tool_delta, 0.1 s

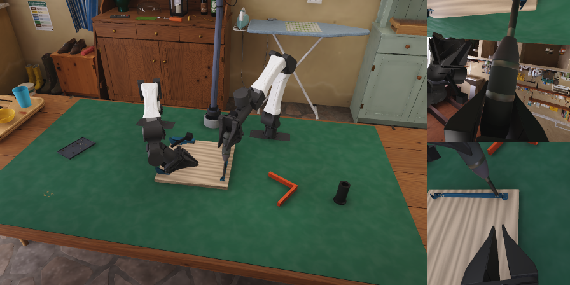R -71 820 1014, 71 71 6, 9 0 -100, 12. L 41 753 1032, -54 30 -79, 82 -5 -58, 35. Camera 916, 0 58 82, 100 0 0

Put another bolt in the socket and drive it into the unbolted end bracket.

R500500500 L502500501500500500490
